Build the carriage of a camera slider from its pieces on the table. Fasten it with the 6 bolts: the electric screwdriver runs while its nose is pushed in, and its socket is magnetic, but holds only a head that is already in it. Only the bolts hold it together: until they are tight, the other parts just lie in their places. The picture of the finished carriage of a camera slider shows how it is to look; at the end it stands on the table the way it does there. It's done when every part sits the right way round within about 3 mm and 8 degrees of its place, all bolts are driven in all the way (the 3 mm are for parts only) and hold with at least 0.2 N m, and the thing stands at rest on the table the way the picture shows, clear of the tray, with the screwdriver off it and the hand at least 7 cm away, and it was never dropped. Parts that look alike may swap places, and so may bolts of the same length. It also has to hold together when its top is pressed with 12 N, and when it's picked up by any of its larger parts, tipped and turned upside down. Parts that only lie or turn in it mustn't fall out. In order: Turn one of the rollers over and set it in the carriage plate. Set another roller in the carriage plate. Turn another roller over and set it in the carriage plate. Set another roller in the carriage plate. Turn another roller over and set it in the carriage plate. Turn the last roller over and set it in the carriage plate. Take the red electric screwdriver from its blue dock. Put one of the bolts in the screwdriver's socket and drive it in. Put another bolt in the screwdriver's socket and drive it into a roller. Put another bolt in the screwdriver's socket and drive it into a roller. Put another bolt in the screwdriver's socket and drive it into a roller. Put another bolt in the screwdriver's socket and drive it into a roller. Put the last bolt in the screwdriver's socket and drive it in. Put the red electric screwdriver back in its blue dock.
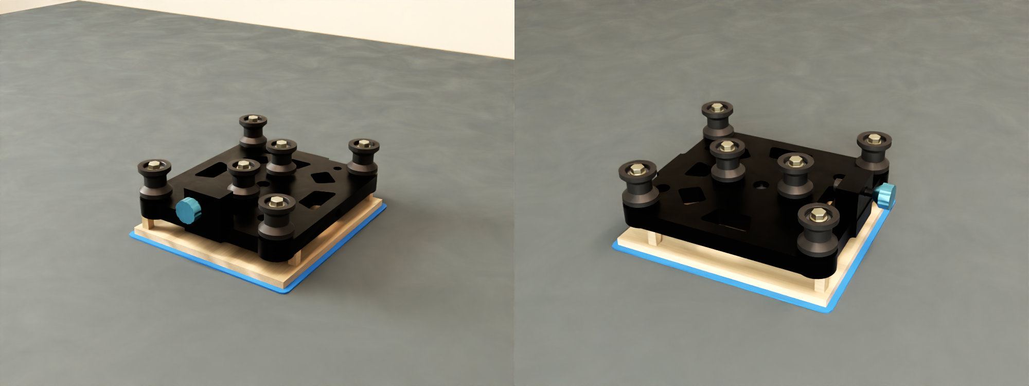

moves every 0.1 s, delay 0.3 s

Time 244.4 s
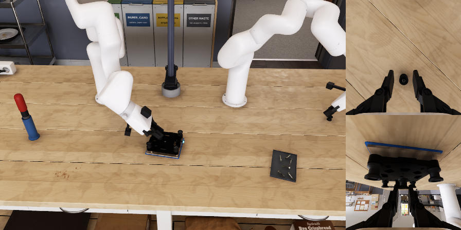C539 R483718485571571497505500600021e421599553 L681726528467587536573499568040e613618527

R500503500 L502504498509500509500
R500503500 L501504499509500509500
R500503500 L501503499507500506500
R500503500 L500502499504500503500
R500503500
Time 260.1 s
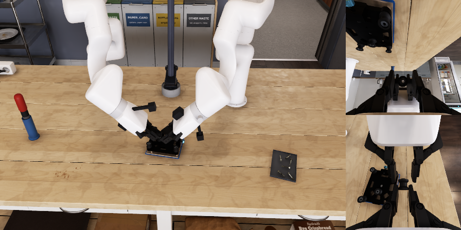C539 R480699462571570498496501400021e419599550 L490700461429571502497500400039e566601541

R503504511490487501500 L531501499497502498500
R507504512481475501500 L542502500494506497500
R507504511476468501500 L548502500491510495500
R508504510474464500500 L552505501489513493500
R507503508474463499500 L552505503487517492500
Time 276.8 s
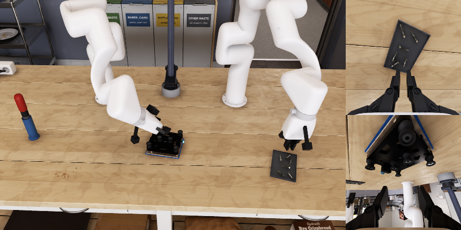C539 R483705483553572545445489583065e418602542 L611714460490599504403491478012e583600541

R454487504514526514500 L497510491508463503500
R455487505514527514500 L498511493508468503500
R455487505514528514500 L498513494507473502500
R456487505515529514500 L499515496506481501500
R458488506516530513500 L498515497503489501500
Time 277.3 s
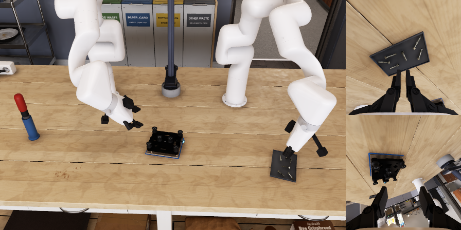C539 R458697486553575538492460591065e413597557 L609719454480598507443494418010e584605531

R459488505515530512500 L500512499501495501500
R458489505516531512500 L501510501
R459489504516531512500
R458488504516533512500
R460488504515532510500 L500500500
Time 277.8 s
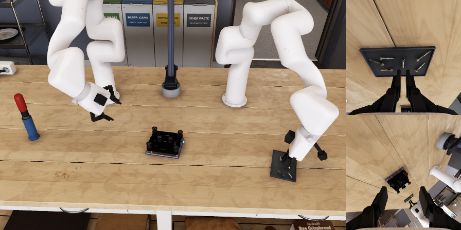C539 R434690489554579529550442564065e411595568 L608727453475597509466500406010e584608526

R460488505515532509500
R460488504516532509500
R459487504516533509500
R459488504516533507500
R458488504515533507500
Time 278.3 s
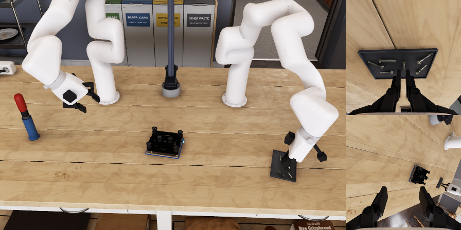C539 R412684491553582520584445504065e411595574 L608727453475597508466499406010e584608526

R458488504515533506500
R457487505514532505500
R456487504514532504500
R455487504514531504500
R454487505513529503500
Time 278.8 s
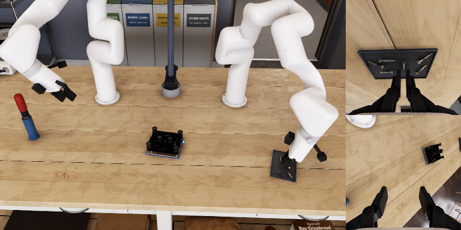C539 R389677494552585511571464439065e410595575 L608727453475597508466499406010e584608526

R453487505512528502500
R454487505511526502500
R454487505510523501500
R457489505508519501500
R463495505507515500500
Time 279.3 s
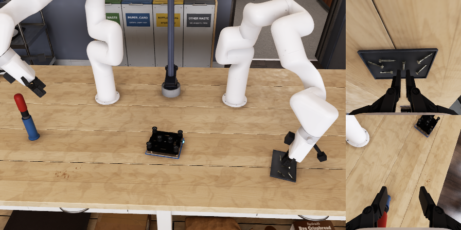C539 R365670496551586502527486405065e405596569 L608727453475597508466499406010e584608526

R470499503505511500500
R477505503503507500500
R490509501
R496509502500501500500
R500505500
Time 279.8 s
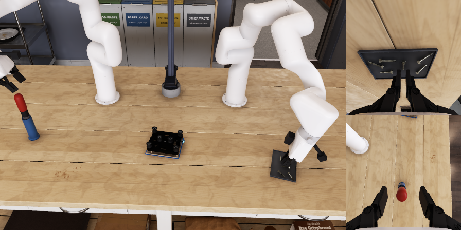C539 R344666499550586498497499400065e397598561 L608727453475597508466499406010e584608526

hold
hold
R500500500
R500500500
hold
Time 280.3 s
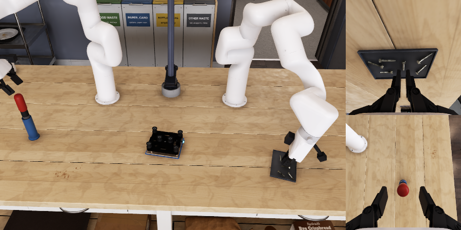C539 R342669499550587498496499400065e397598560 L608727453475597508466499406010e584608526

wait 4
R500502500
R501508500
R502516500
R502525501
R502529501
R501529501
R500525500
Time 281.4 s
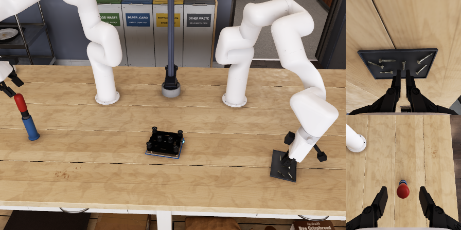C539 R343674499550586498496500400065e397598560 L608727453475597508466499406010e584608526

R500521500
R500517500
R500512500
R500507500
hold
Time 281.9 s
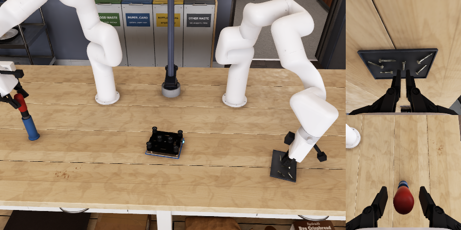C539 R343688499550586498496500400065e395599557 L608727453475597508466499406010e584608526

hold
R500500500500500500460
R500500500500500500460
R500500500500500500460
R500499500500500500460
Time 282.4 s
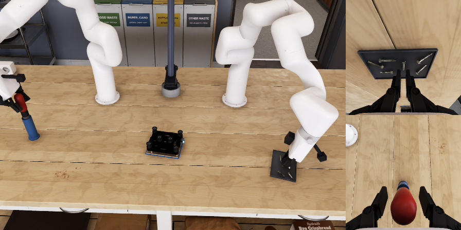C539 R343691499550586498496500400065e395599557 L608727453475597508466499406010e584608526

R500499500500500500460
R500500500500500500460
R500500500500500500465
hold
hold
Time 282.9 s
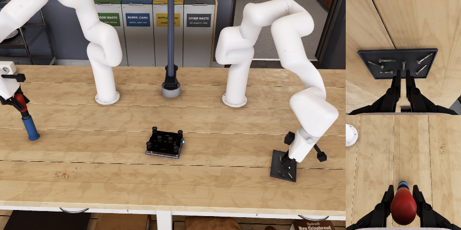C539 R343691499550586498496500400034e395599557 L608727453475597508466499406010e584608526

hold
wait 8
L500501500
L500503500501501502500
L500505500502502503500
L500506500501502504500
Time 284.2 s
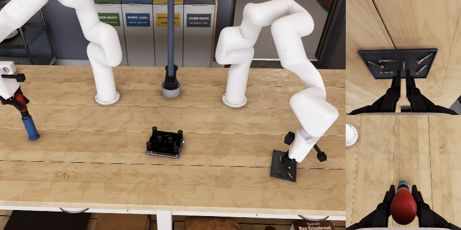C539 R343691499550586498496500400034e395599557 L608727453475597508466499406010e584608526

L499505500501502503500
L501506501501501502500
L500505500
L501504500
L500504500
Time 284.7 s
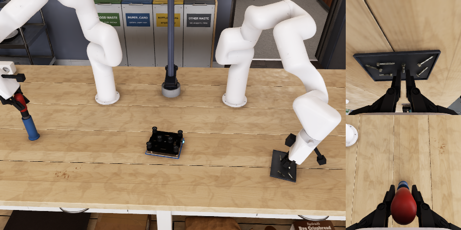C539 R343691499550586498496500400034e395599557 L608730453471595512463500407010e586611523

L500504500
L500500500
hold
hold
hold
hold
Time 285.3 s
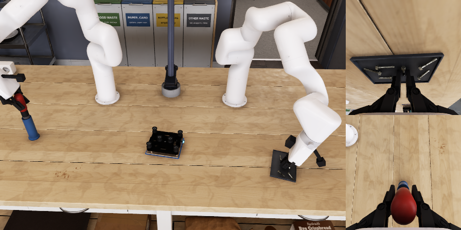C539 R343690499550586498496500400034e395599557 L608731453470595511463500407010e586611522

hold
hold
L500500500499500498500
L501500500498500495490
L501500500498500495500
L500500500499500497500
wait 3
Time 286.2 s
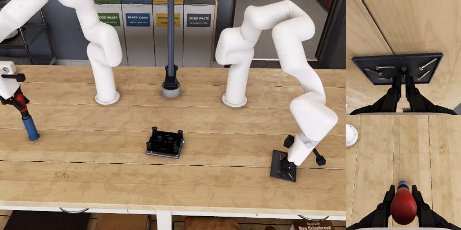C539 R343690499550586498496500400034e395599557 L608731453475596510463500407004e585610523

hold
hold
hold
hold
hold
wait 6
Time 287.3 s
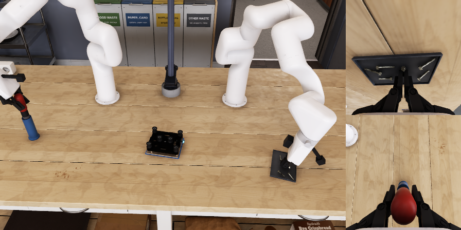C539 R343690499550586498496500400034e395599557 L608731453476597509463500407003e585610524

hold
R500499500 L500499500
R500491500 L500492500
R500479500 L499482500
R499463499 L491473500499505503500
R499454499 L479470502497511506500
R499448499 L469476504494519511500
R500445500 L462485505491527516500
R503445499 L461494506488530519500
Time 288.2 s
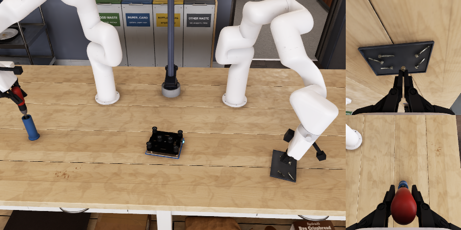C539 R343677499550587498496499400034e397598560 L604721453473596509456496410003e584606530

R508447498 L462497504485532520500
R523459494 L465500504482532521500
R538475491 L467501503480531521500
R549490488 L469501504478529521500
R552497489 L468500504476528521500
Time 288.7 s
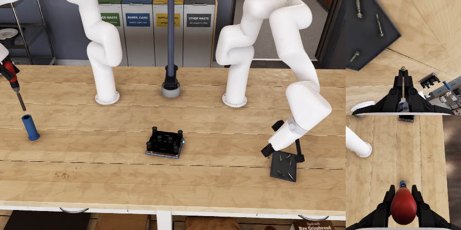C539 R348650498550587497496499400034e400597564 L584717456448585509423457453003e585604532

R554501489 L470500504474526521500
R554501489 L470500503472525521500
R553501490 L470501504471523520500
R553502489 L470500503469521520500
R552501489 L470500503468519520500
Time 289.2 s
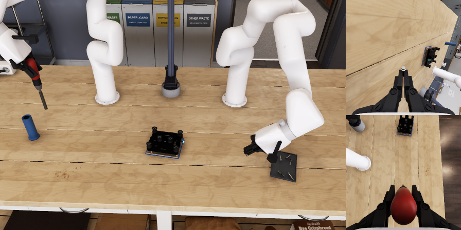C539 R376648492550586498496500400034e410595576 L567717457424564508438424520003e590607529

R553501488 L469500504466517521500
R551501489 L468499504466514520500
R552501489 L468499504465512519500
R553500489 L464499504465510518500
R551501489 L464499503467507517500
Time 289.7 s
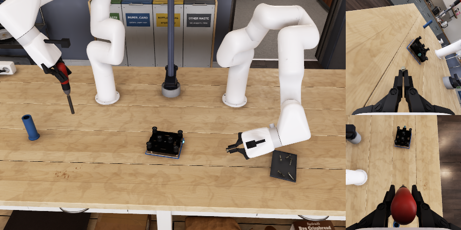C539 R405649487550586498496500400034e415596585 L550717459407537506482441579003e595612523

R552501488 L463498502471505515500
R551501488 L466499502477502512500
R552500488 L470499503485501507500
R552500489 L475499503493500503500
R552500488 L481498501
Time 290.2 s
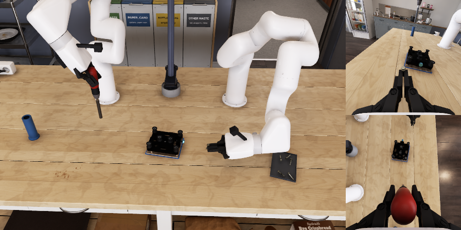C539 R434650480550586498496500400034e417596587 L530716460401512505504493600003e599620516

R552501488 L487499502
R552501488 L494500500
R554501488
R554501488
R552501488
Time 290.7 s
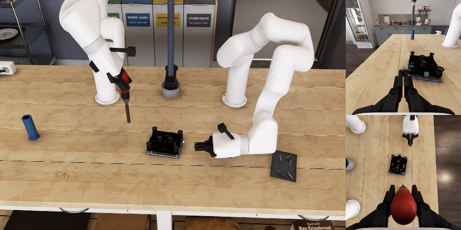C539 R462651474550586498496500400034e417596581 L521715461401509505505499600003e597620515

R553501488
R554501488
R554500488
R551500488
R547501489
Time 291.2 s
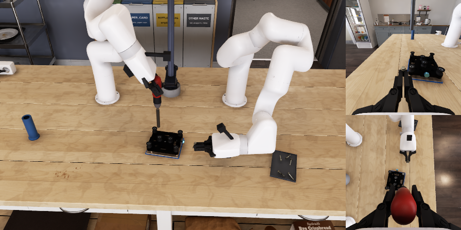C539 R491653469550586499496501400034e418596567 L521715461401509504504499600003e597620515

R543502490
R536503492
R527504492
R517507495
R508508497
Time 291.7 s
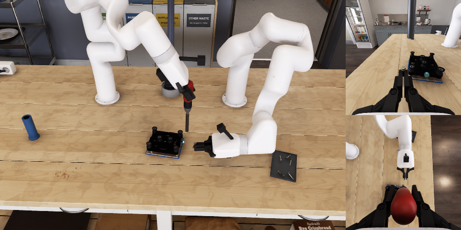C539 R516654464550586499496500400034e421600550 L521715461401509505504499600003e597620515

R502505498
hold
hold
R499499500
hold
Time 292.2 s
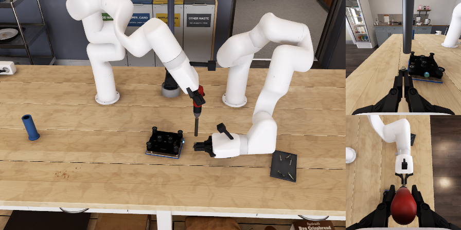C539 R521657462551586498496500400034e423601546 L521715461401509504504499600003e597620515

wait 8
R500502500 L501499501504501496500
R500506500 L502498502510501491500
R500511500 L503498502512501488500
R500513500 L503499503513502488500
R500513500 L502498503513502488500
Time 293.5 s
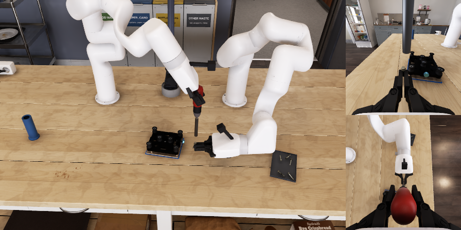C539 R521658462551586498496500400034e423601546 L522715461401513506505494600003e595618517

R499511500 L502498502513502488500
R500507500 L502499501509502492500
R500505500
L500499501
L500498502500500500500
